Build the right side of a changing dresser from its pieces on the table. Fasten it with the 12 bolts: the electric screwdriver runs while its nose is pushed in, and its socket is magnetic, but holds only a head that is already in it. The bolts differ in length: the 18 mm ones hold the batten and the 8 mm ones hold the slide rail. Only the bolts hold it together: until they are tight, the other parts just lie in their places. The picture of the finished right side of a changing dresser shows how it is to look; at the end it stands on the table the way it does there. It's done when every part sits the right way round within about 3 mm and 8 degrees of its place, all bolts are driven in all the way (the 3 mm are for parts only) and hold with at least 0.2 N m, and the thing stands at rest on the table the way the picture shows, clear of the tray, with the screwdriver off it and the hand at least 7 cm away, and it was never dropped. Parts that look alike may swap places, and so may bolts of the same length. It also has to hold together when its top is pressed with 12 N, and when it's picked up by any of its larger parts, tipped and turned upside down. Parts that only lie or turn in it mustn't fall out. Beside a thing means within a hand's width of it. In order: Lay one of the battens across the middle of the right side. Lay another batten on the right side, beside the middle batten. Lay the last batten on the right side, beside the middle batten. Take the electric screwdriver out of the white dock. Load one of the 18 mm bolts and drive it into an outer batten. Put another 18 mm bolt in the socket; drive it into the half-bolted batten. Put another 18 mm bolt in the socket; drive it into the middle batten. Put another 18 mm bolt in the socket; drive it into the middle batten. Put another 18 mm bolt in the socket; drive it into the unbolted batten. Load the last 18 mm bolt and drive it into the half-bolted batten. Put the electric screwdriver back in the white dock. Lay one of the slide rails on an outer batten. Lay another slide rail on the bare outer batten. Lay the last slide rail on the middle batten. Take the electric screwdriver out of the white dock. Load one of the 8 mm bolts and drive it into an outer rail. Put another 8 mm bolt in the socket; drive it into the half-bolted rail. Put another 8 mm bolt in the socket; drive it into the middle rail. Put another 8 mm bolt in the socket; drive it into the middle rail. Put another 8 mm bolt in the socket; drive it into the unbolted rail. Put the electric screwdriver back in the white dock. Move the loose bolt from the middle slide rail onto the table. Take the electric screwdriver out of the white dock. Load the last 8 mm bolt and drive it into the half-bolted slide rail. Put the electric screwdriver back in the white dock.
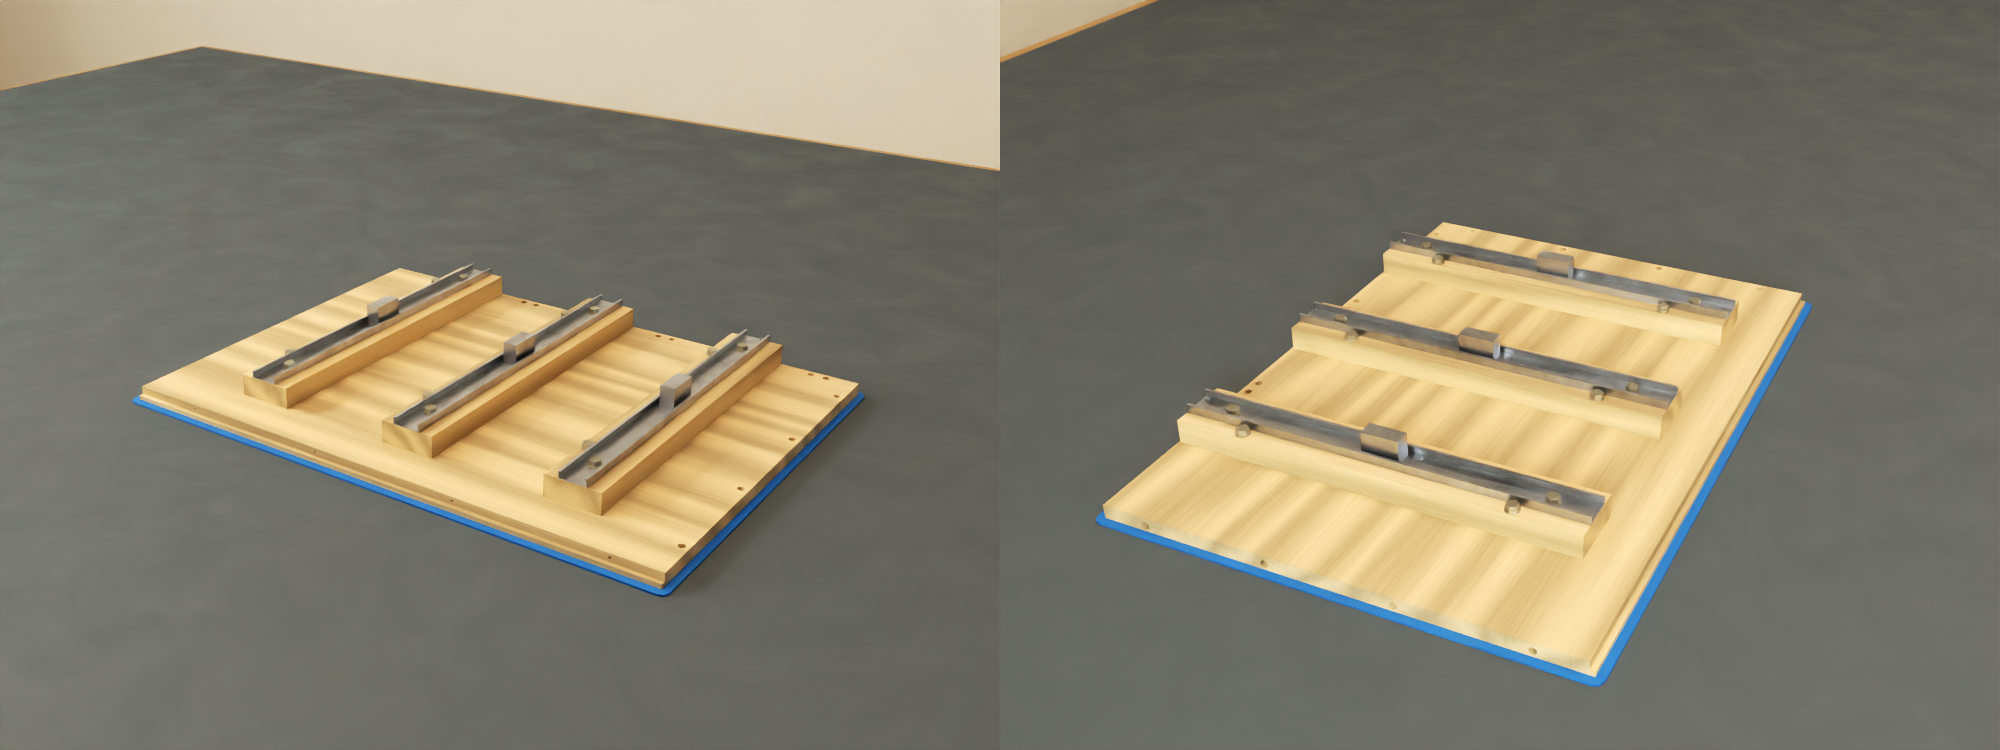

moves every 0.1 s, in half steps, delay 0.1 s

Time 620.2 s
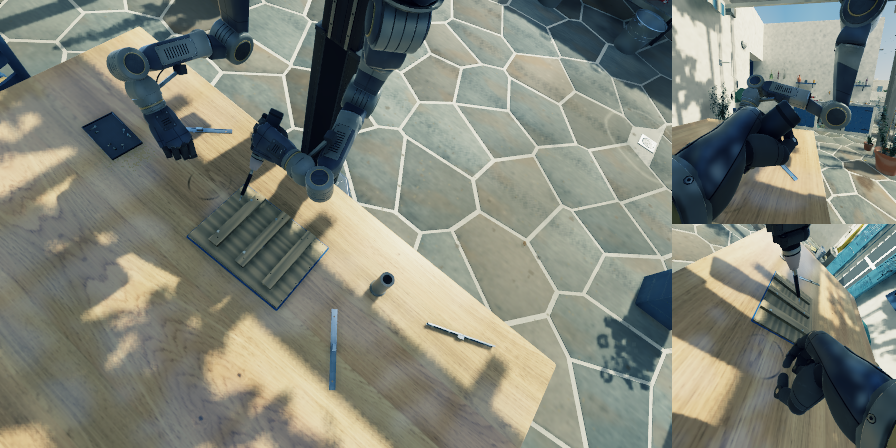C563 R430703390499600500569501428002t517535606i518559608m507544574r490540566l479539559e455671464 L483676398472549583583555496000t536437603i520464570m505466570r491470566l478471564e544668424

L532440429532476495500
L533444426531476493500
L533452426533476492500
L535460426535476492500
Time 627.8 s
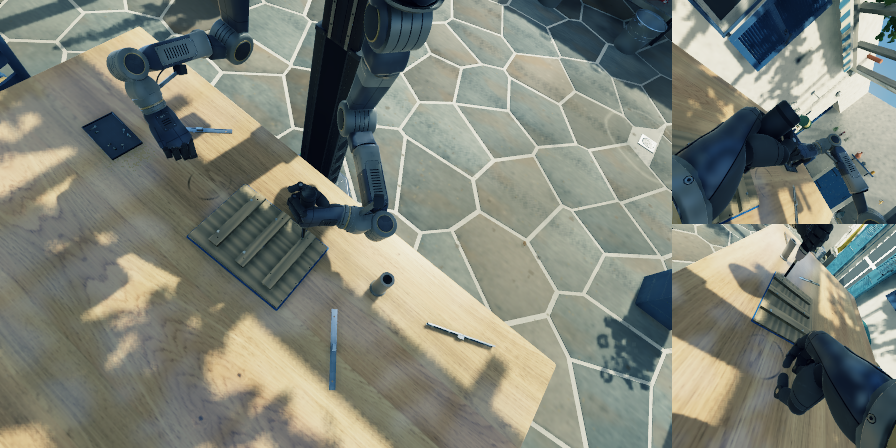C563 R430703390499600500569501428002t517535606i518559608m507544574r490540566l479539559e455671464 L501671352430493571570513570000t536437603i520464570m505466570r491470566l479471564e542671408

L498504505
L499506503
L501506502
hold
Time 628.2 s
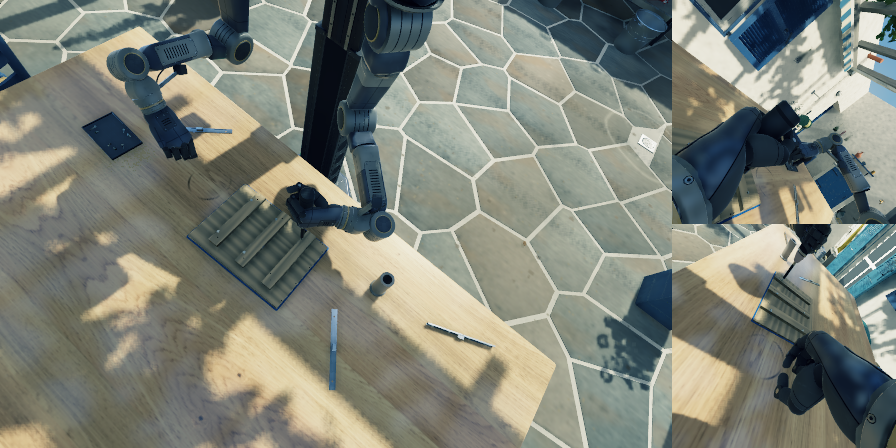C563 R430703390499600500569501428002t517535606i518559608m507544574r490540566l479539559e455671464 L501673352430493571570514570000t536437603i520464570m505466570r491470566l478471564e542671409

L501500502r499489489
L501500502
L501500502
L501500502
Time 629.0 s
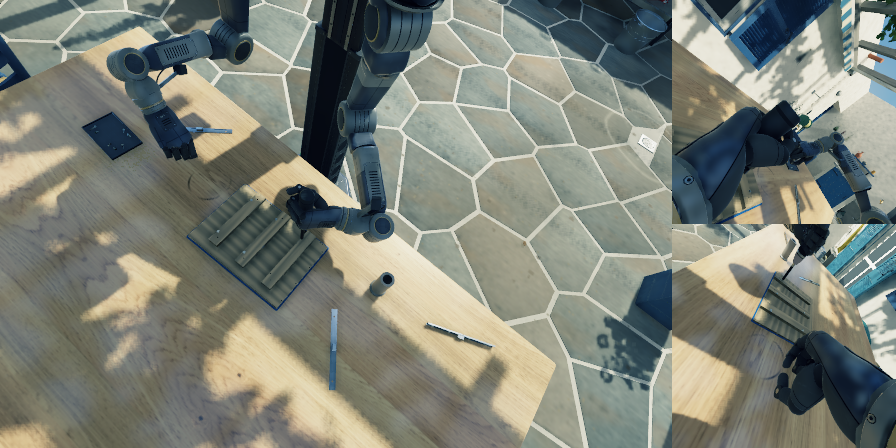C563 R430703390499600500569501428002t517535606i518559608m507544574r490540566l479539559e455671464 L501674352430493571570513570000t536437603i520464570m505466570r491470566l478471564e542671408

L501498502
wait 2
Ll500488482
L501500502
L501504502
L501506502
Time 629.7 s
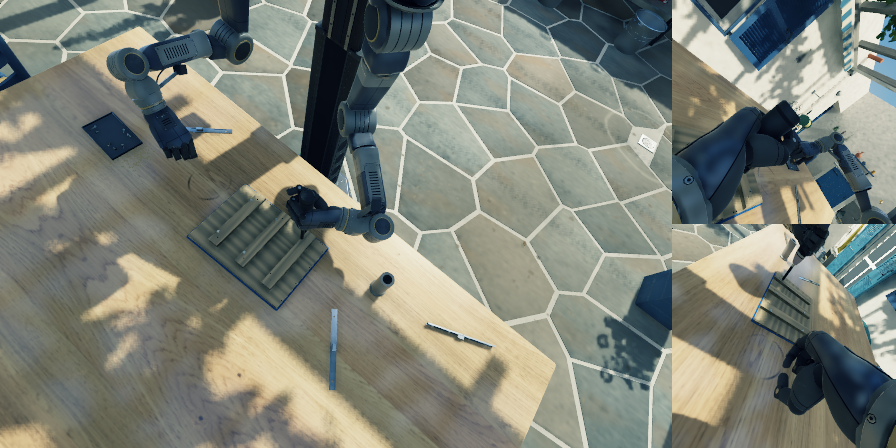C563 R430703390499600500569501428002t517535606i518559608m507544574r490540566l479539559e455671464 L501675352430493571570513570000t536437603i520464570m505466570r491470566l479471564e542671408

L501506504
L501510502
L502510499m500490489
L502508499
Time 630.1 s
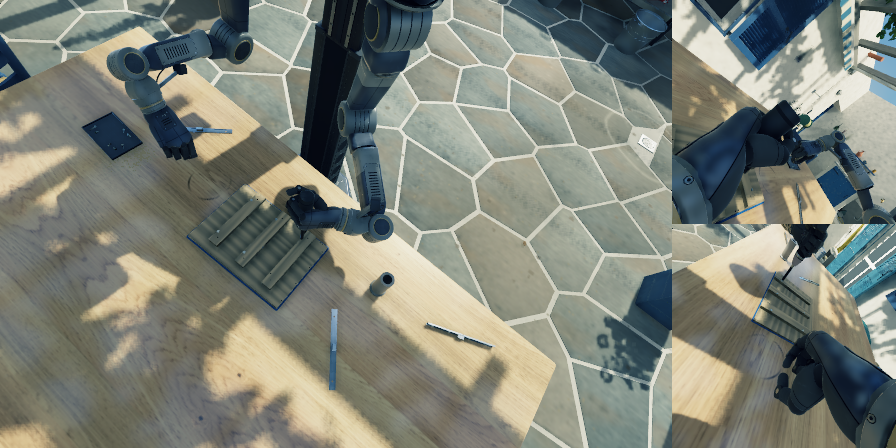C563 R430703390499600500569500428002t517535606i518559608m507544574r490540566l479539559e455671464 L501676352430494571570514570000t536437603i520464570m505466570r491470566l479471565e542671408

hold
hold
Ll499489482
hold
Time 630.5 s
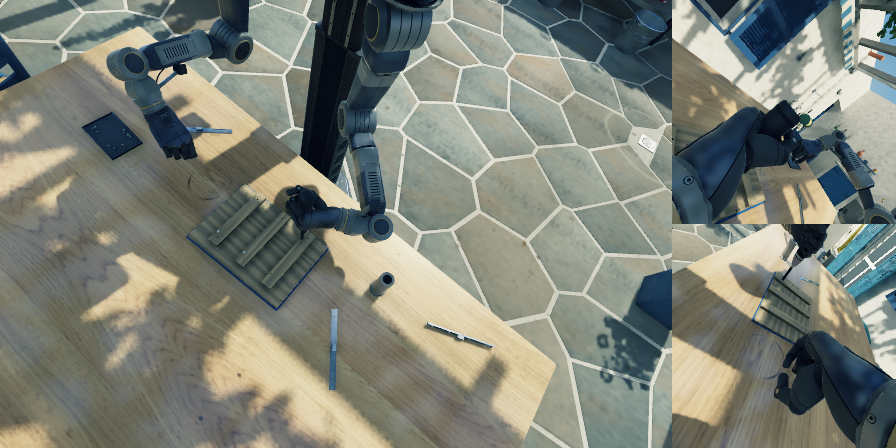C563 R430703390499600500569500428002t517535606i518559608m507544574r490540566l479539559e455671464 L500676352430494571570514570000t536437603i520464570m506466570r491470566l479471565e542671408

L502506499
hold
hold
L504506499
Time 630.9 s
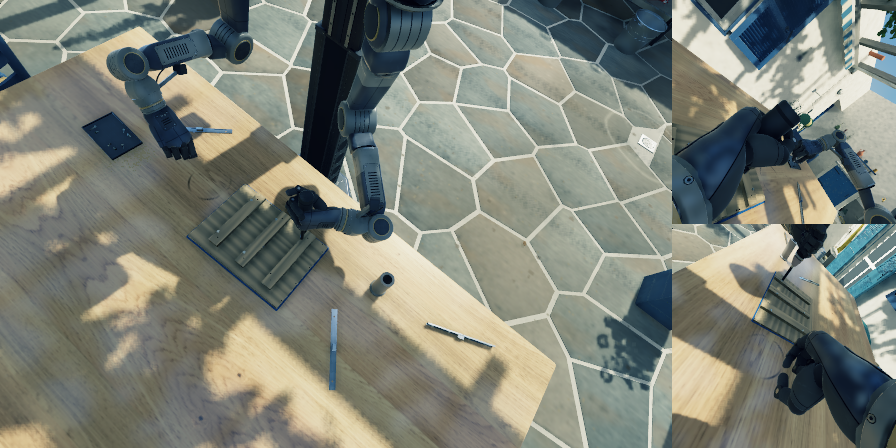C563 R430703390499600500569500428002t517535606i518559608m507544574r490540566l479539559e455671464 L500677352430494571570514570000t536437603i520464570m506466570r491470566l479471564e542671408

hold
hold
hold
hold
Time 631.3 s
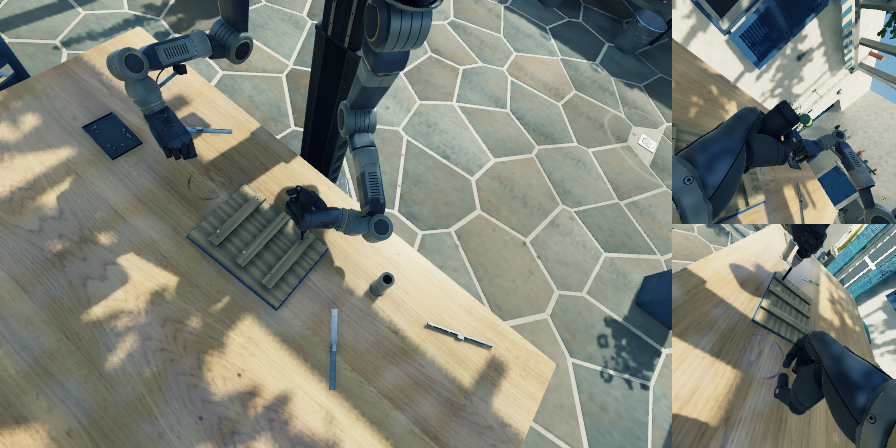C563 R430703390499600500569500428002t517535606i518559608m507544574r490540566l479539559e455671463 L500677352430494571570514570000t536437603i520464570m506466570r491470566l479471564e542671408

L504506499
hold
hold
hold
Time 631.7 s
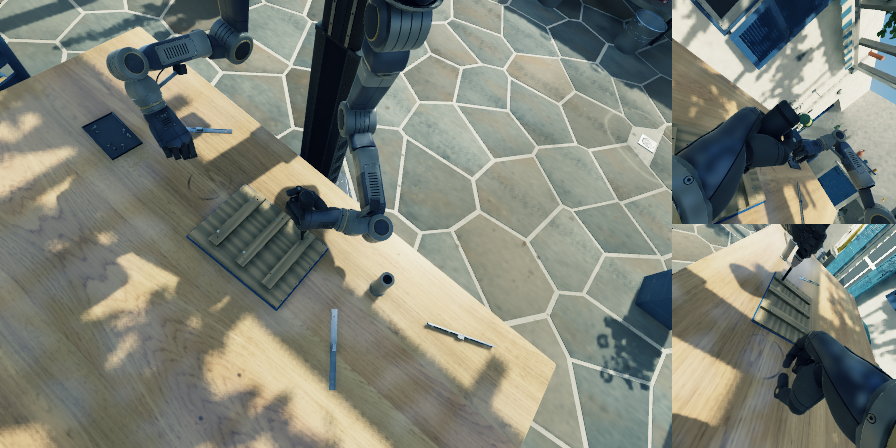C563 R430703390499600500569500428002t517535606i518559608m507544574r490540566l479539559e455671463 L501677352430494571570514570000t536437603i520464570m506466570r491470566l479471564e542671408

L502506499r498489489
hold
hold
L504506499
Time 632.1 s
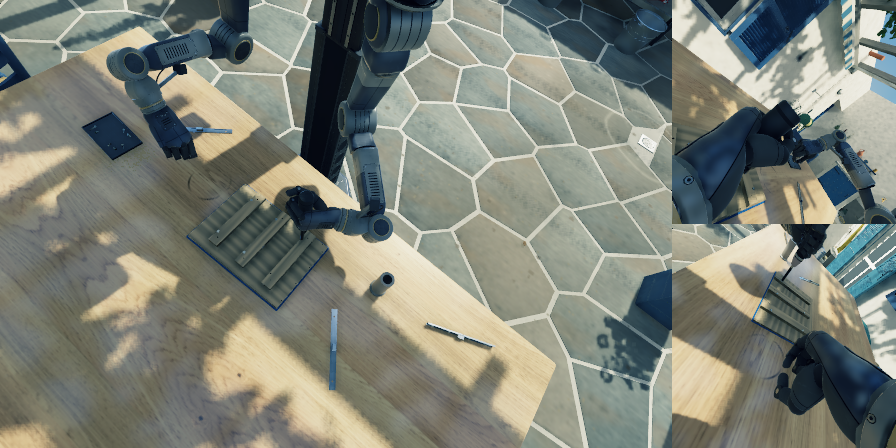C563 R430703390499600500569500428002t517535606i518559608m507544574r490540566l479539559e455671463 L500677352430494571570514570000t536437603i520464570m506466570r491470566l479471564e542671408

hold
hold
L504506499
hold
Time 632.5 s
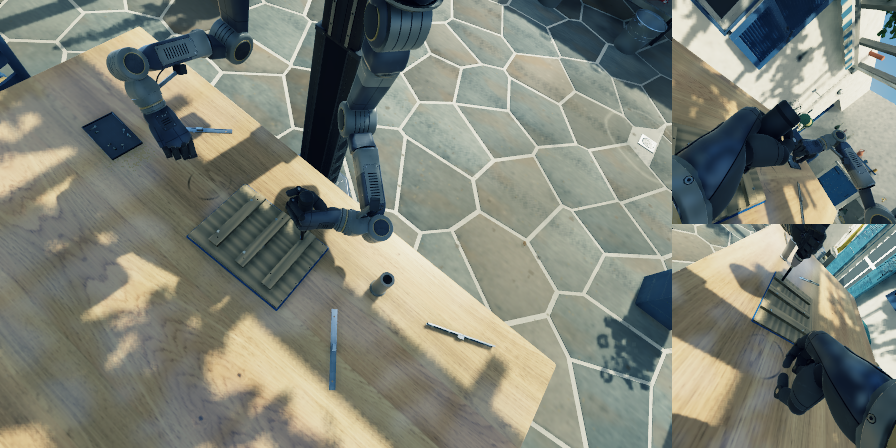C563 R430703390499600500569500428002t517535606i518559608m507544574r490540566l479539559e455671463 L501677352430494571570514570000t536437603i520464570m506466570r491470566l479471564e542671408

L502506499
hold
hold
L504506499
